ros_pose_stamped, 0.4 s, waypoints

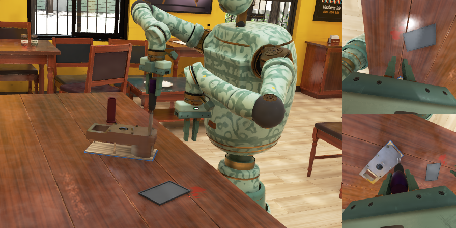R 398 -39 1027, 2 1 -100, -50 87 0, 35. L 354 201 932, 0 -1 -100, 100 -10 0, 18. Base. Camera 1017 1432 1423, -41 -87 -29, -91 41 8
right_pose: {position: {x: 0.3975, y: -0.0395, z: 1.0272}, orientation: {x: -0.257, y: 0.966, z: 0.002, w: 0.011}}
right_gripper: {position: 0.0346}
left_pose: {position: {x: 0.3541, y: 0.2012, z: 0.9321}, orientation: {x: 0.741, y: 0.672, z: -0.002, w: 0.002}}
left_gripper: {position: 0.0178}
base: {forward: 0.0000, left: 0.0000, turn_left: 0.000}

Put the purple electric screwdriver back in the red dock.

right_pose: {position: {x: 0.3983, y: -0.0445, z: 1.0552}, orientation: {x: -0.258, y: 0.966, z: 0.002, w: 0.009}}
right_gripper: {position: 0.0246}
left_pose: {position: {x: 0.3541, y: 0.2012, z: 0.9326}, orientation: {x: 0.740, y: 0.672, z: -0.002, w: 0.004}}
base: {forward: 0.0000, left: 0.0003, turn_left: 0.000}
